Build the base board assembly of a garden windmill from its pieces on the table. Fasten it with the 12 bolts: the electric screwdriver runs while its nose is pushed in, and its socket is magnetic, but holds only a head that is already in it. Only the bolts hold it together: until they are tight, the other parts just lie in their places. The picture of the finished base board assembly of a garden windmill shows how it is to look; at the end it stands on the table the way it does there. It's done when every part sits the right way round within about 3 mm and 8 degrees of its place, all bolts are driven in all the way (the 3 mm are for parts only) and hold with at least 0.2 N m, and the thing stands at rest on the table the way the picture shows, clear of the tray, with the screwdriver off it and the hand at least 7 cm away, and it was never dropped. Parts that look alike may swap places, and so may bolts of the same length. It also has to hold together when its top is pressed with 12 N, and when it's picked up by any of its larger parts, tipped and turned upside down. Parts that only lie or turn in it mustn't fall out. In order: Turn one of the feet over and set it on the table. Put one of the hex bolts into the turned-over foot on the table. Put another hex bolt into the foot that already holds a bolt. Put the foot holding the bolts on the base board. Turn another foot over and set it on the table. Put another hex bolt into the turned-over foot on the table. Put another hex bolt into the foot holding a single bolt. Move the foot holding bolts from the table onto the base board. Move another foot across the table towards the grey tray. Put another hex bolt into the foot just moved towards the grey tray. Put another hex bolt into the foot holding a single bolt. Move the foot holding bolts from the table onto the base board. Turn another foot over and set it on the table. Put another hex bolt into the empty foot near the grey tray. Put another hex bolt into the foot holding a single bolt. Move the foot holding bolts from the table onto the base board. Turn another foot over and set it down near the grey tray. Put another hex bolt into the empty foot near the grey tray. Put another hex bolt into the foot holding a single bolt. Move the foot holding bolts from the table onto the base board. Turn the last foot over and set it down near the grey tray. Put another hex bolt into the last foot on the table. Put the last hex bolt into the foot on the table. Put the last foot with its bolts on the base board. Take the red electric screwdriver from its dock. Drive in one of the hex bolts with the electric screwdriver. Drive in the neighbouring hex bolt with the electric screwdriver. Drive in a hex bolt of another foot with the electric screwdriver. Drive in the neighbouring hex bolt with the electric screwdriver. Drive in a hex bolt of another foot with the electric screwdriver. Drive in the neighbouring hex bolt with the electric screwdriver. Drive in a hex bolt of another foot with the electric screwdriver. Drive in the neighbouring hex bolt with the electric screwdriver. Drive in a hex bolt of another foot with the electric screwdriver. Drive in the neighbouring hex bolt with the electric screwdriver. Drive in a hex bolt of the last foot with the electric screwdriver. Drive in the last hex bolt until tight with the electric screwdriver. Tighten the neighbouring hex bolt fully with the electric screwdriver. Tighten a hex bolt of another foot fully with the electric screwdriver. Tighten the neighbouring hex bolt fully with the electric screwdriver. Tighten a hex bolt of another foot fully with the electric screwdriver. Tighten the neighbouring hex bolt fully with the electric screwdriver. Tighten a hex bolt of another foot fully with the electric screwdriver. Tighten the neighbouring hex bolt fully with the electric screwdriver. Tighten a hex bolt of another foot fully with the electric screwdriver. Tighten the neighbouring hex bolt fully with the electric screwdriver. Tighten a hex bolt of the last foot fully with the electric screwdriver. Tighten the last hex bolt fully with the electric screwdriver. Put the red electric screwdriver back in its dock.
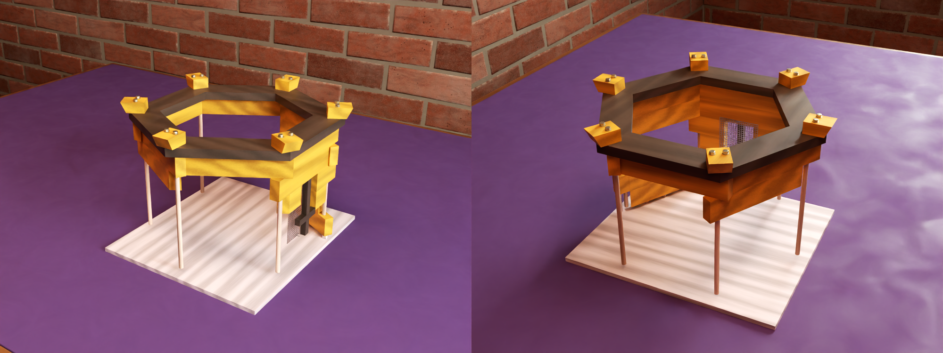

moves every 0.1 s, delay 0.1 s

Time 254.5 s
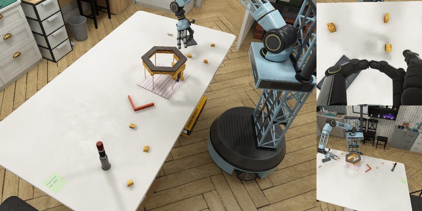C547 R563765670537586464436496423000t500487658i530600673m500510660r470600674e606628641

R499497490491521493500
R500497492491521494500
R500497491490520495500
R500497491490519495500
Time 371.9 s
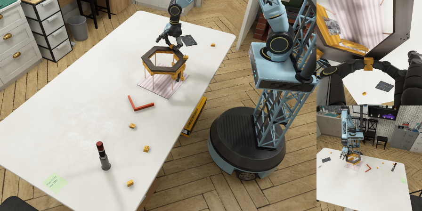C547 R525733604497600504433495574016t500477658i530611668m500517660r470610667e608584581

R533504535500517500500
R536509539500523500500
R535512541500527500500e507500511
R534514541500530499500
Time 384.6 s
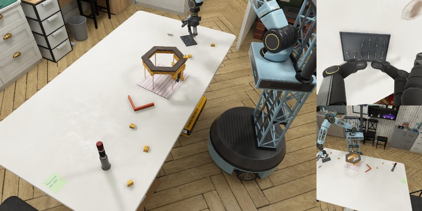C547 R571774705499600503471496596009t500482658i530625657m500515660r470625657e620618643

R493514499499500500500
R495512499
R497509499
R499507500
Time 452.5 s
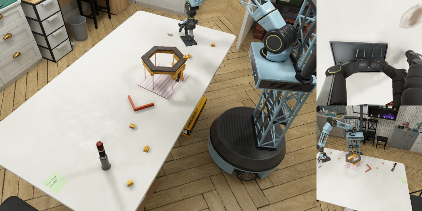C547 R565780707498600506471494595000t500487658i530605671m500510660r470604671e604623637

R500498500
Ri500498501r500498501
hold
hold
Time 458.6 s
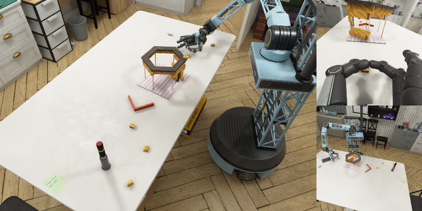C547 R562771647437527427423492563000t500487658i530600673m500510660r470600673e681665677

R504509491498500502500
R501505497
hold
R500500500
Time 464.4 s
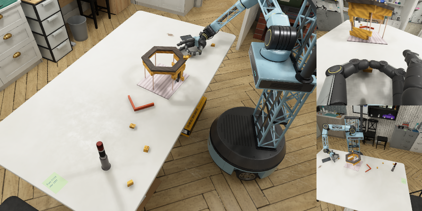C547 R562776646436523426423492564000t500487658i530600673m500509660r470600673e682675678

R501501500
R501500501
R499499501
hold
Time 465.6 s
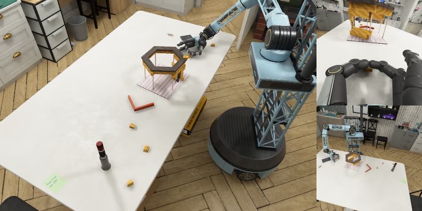C547 R562777646436523426423492564000t500487658i530600673m500509660r470600673e682675678

hold
hold
hold
hold
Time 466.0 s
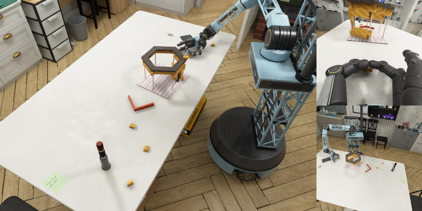C547 R562777646436523426423492564000t500487658i530600673m500509660r470600673e682675678

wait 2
Rt500502499m500496498
Rt500501500m500499500
Rt500499500m500501500
hold
Rt500498500m500502500
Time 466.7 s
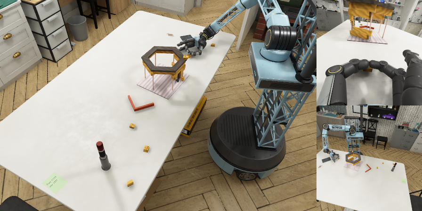C547 R562777646436523426423492564000t500487659i530600673m500510661r470600673e682675678

Rt500498500m500502500
Rt500496500m500504500
hold
Rm500503500
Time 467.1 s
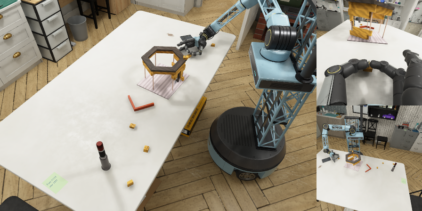C547 R562777646436523426423492564004t500485659i530600673m500512661r470600673e682675678

hold
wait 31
Rm500499500
R500496500t500497500i500509495m500503500r500509495
R499489500t500494500i500517490m500507500r500514492
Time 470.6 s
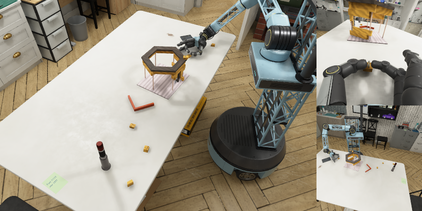C547 R562777646436523426423492564009t500483658i530600673m500515661r470600673e682675678

R499484500503500496500t500490500i500519488m500510500r500518488
R500484499509501492500t500488501i500514490m500511500r500515489
R500485498515501488500i500508493r500511492e494444489
R500486498518501485500t500495500i500505495e494440485
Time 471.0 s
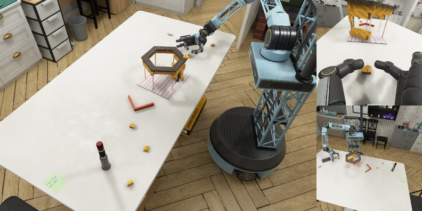C547 R562771646438533429423492564029t500473659i530620661m500525661r470620661e681665677

R499487499520502483500t500498499r500503497e490438481
R498487499521502483500e481436477
R498488498521501483500r500501499e472436473
R498489498520501483500i500501500e464438469
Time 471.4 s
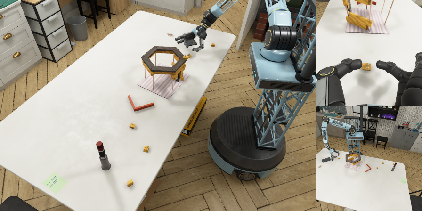C547 R562766646448565444423493564035t500470658i530624657m500528661r470624658e677640670

R498490498519501484500e459441465
R499490498518501485500e456446461
R499491497517501486500e454451458
R499493498515501487500
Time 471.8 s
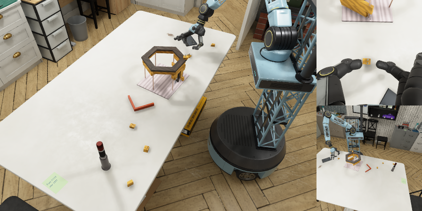C547 R562763646464586465423494564035t500469658i530625657m500528661r470625657e662617656

R499493498514500488500e453463457
R499494499513500489500
R499494498512500490500e460475459
R499495498511501491500
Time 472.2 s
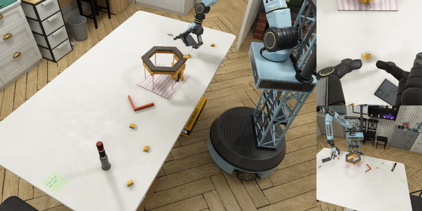C547 R562760646478596482423494564036t500469658i530625657m500528661r470625657e644602640

R499495498511501491500
R499494498510500491500
R499499498509501491500
R500510499508503492500
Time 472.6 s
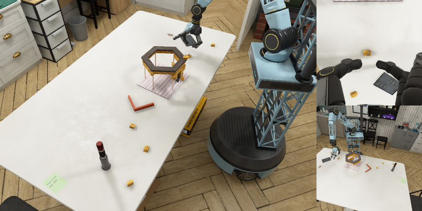C547 R561758645489599496423494564036t500469658i530625657m500528661r470625657e630594624

R500517499506509494500
R501518498503520497500
R502515500501529499500
R501512501501532499500
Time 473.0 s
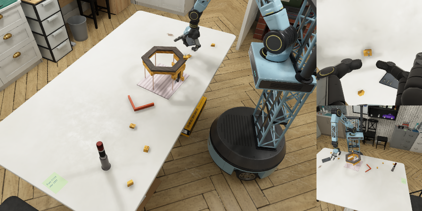C547 R562765645496600504443495582036t500469658i530625657m500528661r470625657e614595614

R499510501501533499500
R499509499500533500500
R500509500500532500500
R501509500500532500500e482507489
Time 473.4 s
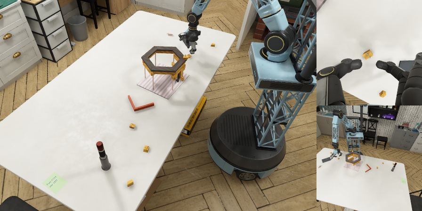C547 R562769645498600504482495598036t500469658i530625657m500528661r470625657e607597610

R500509499501532499500
R500508500501533499500
R499509500501532500500e484508491
R500510500500532500500
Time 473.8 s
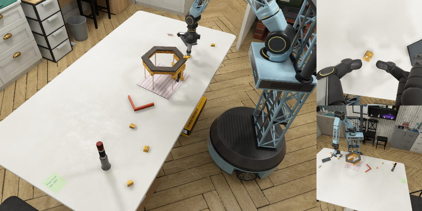C547 R561773645502600505535495594036t500469658i530625657m500528661r470625657e598601604

R500510500500529500500
R499509500500524500500
R500507500500516500500
R501504500500507500500
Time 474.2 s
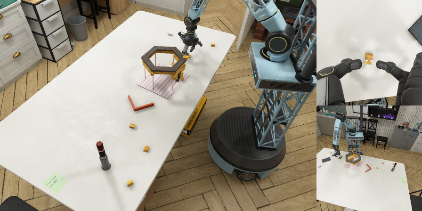C547 R561776645503600504564495577036t500469658i530625657m500528661r470625657e594604602

hold
R500499499501500500500
hold
R500500500
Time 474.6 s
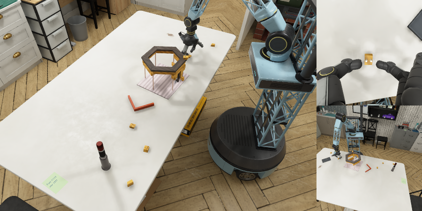C547 R562777645503600504567495574036t500469658i530625657m500528661r470625657e592604602

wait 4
R500501500
R500506500
R501511500
R501512501500499500500
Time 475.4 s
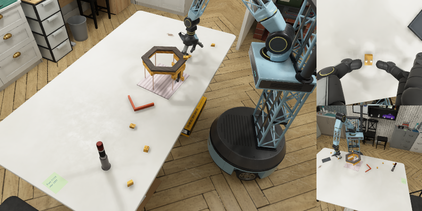C547 R562778645503600504567495574036t500469658i530625657m500528661r470625657e592605602

R501510501
R500507500
R500505500
R501504500
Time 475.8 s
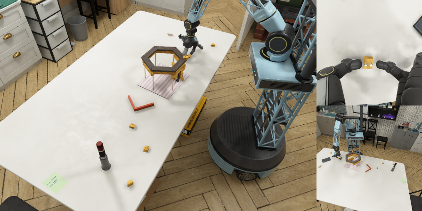C547 R562782645503600504566495575036t500469658i530625657m500528661r470625657e590608604

R501504500
R500503500
R500502500
R500502500
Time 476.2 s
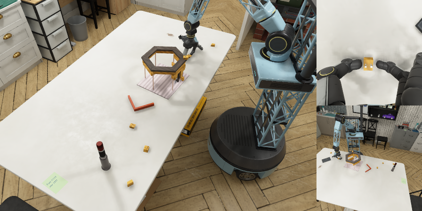C547 R562784645503600504566495575035t500470657i530625657m500528661r470625657e589609605

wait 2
Rt500499501
Rt500500501m500499499
Rt500504501m500495499
Rm500495500
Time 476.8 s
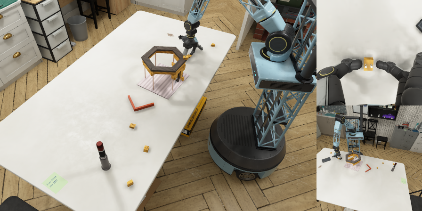C547 R562784645503600504566495575034t500470657i530625657m500528660r470625657e590609605

Rt500504501m500495500
R501502500t500503500m500495500
Rt500503501m500495500
Rm500495500
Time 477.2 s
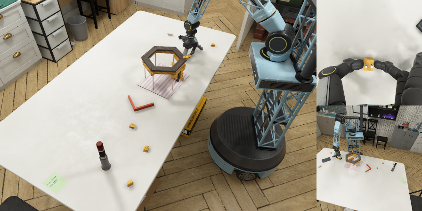C547 R562784645503600504566495575024t500474657i530625657m500521660r470625657e590609605

Rt500503501m500495500
Rt500499500m500499499
Rt500501499i500498502m500496498r500496503
Rt500502499i500493506m500495497r500493506
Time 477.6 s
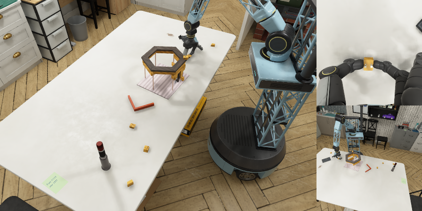C547 R562784645503600504566495575021t500475657i530625657m500519660r470624657e590609605

Ri500492507r500493506
Rt500504500i500492507m500494498r500492506
Ri500492506r500492506
Ri500492506r500492506
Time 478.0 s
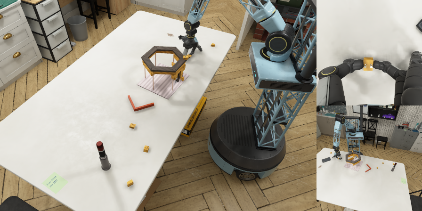C547 R562784645503600504566495575020t500475657i530616664m500518660r470615664e590609605

Ri500493505r500492505
Ri500494504r500492505
Ri500496502r500492505
Ri500497502r500492505
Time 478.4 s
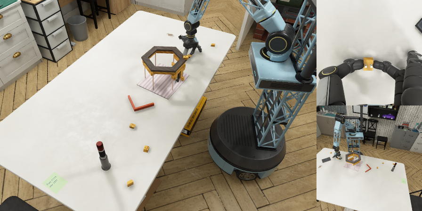C547 R562784645503600505566494575020t500475657i530610669m500518660r470609669e589609604

Ri500495503r500492505
Ri500493504r500492505
Rt500503499i500495503r500492505
Ri500494503r500492505
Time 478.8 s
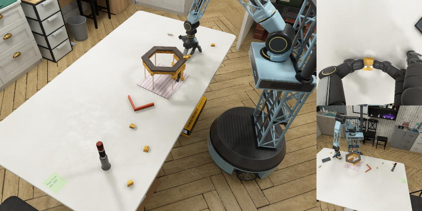C547 R562784645504600505566494575020t500475658i530608670m500518660r470608670e589609603

Ri500493504r500493504
hold
Ri500492504r500494503
Rr500493504
hold
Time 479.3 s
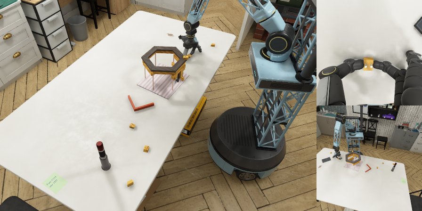C547 R562783645504600506566493575020t500475657i530606671m500518660r470607670e588609603

Ri500492505r500492504
Ri500492505r500493504
Rr500493504
Ri500494503r500492504
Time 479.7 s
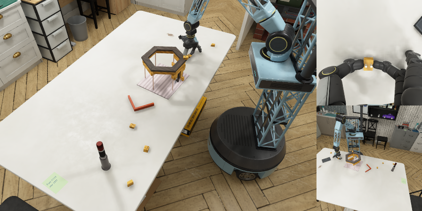C547 R562783645504600506566493575020t500475657i530605671m500518660r470606671e588609603

Ri500495503r500493504
Rr500493504
Ri500494503r500492504
Ri500495503r500493504
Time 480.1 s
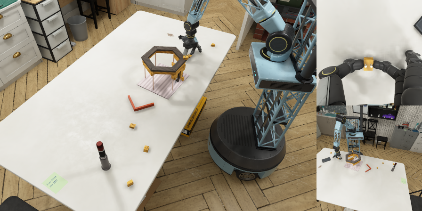C547 R562783645504600506566493575019t500475657i530605671m500518660r470605671e588609602

hold
Ri500494503r500492504
Ri500495503r500493504
R499502499
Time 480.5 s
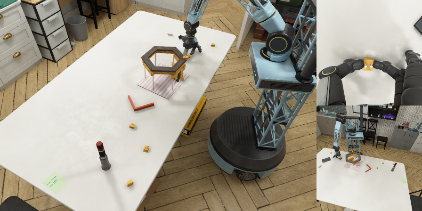C547 R562783645505600506566493575020t500475657i530605671m500518660r470605671e588609602

R499497499t500504499i500494503r500492504
R499489499i500495503r500493504
R499477499i500496502r500494503
R499467499498501501500i500497501r500496502
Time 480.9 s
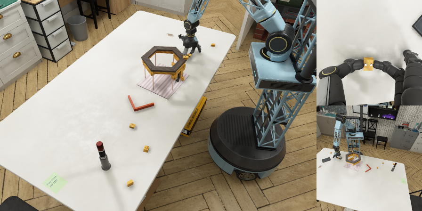C547 R562780645504600505566494575019t500475658i530601674m500518660r470599675e589608602

R500460499499502501500i500498501
R501457498500502500500i500497501r500497501
R500456495500503500500i500497501
R497456492499503499500
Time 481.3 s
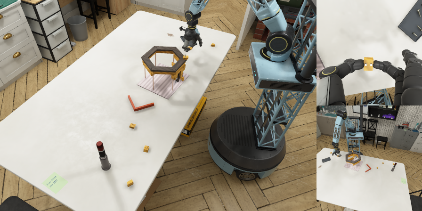C547 R562763644503600505568495573019t500475658i530598675m500518660r470595676e598597596

R495458488499503499500i500498501
R492460483500503499500e519479475
R490464476500503500500t500504499m500494498
R489469472500504500500
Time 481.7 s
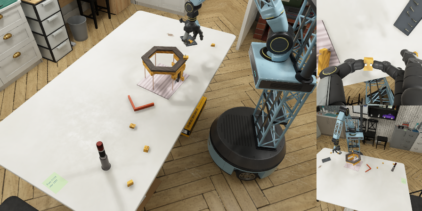C547 R559746638503600504571495570017t500476657i530595676m500516660r470595676e606587586

R488474468500504499500
R488478464500504499500
R487481462500504500500m500494497
R486484461499504500500
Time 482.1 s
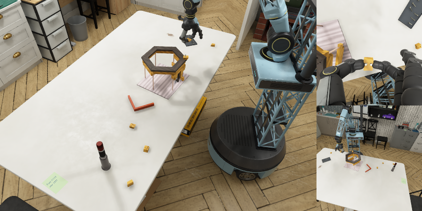C547 R554735624503600504575495565016t500477658i530595676m500516660r470595676e612581574

R485486461499504500500
R485488460500504499500
R486487460500504500500
R486487460500504500500
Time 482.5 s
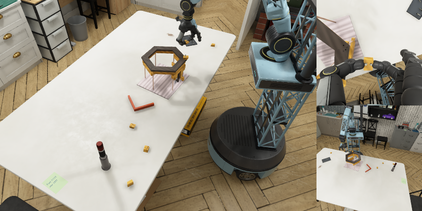C547 R548729608504600504579494561016t500477658i530595676m500516660r470595676e614578564

R486487461499504500500
R485487460499504500500
R486486459500504500500
R487485459500504500500
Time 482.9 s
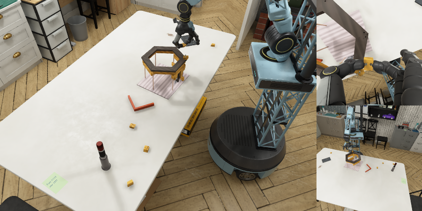C547 R542724591504600504583495556016t500477658i530595676m500516660r470595676e617576557

R486486460500504500500
R486487462499504500500
R487488461499504500500
R487489461500504500500
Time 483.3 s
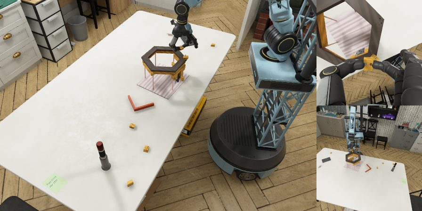C547 R536718574504600504586495550016t500477658i530595676m500516660r470595676e619575550

R486492459500503500500e498501490
R485495458499503500500
R485504460499503500500t500504498
R487514463
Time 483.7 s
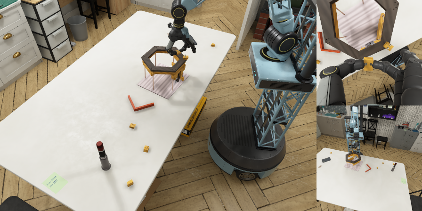C547 R530715557504600503589495546016t500477658i530595676m500516660r470595676e619575545

R490525473500502500500
R494530485
R497527494
R499520498
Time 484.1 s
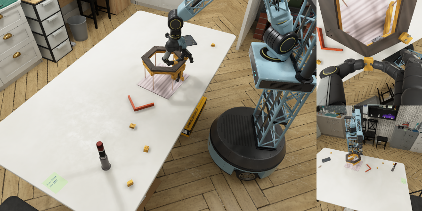C547 R526725547505600504590494544016t500477658i530595676m500516660r470595676e611580539

R501511500
hold
hold
hold
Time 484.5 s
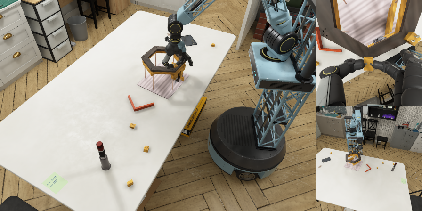C547 R526729547504600503590495544016t500477658i530595676m500516660r470595676e608582538

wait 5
R500502500
R501506500
R501509499500500501500
R501510499
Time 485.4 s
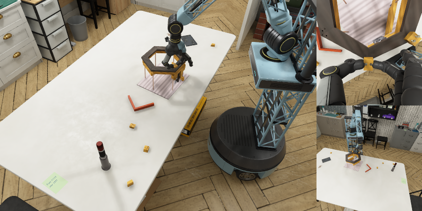C547 R526730547504600503590495544016t500477658i530595676m500516660r470595676e607582538

R501509499
R501507500
R500505500
R500503500
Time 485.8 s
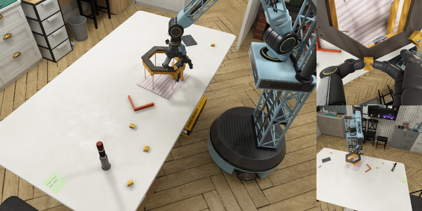C547 R526734547504600503590495544016t500477658i530595676m500516660r470595676e606583538

R500502500
R500502500m500493497
R500502500
hold
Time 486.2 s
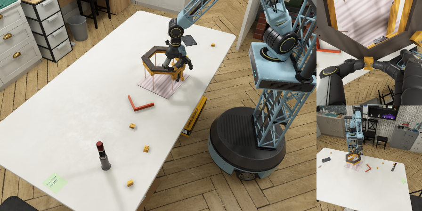C547 R526735547503600503590496544016t500477658i530595676m500516660r470595676e605584537

hold
hold
hold
hold
